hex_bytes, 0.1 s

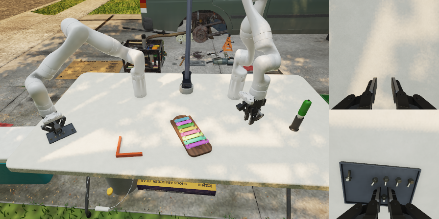R -634 760 788, -8 99 9, -74 0 -68, 13. L 415 679 755, -1 100 0, -33 0 95, 30. Camera 790, -2 62 78, 100 3 0

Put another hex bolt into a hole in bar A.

800800800800800800EB7800800800800800800A66
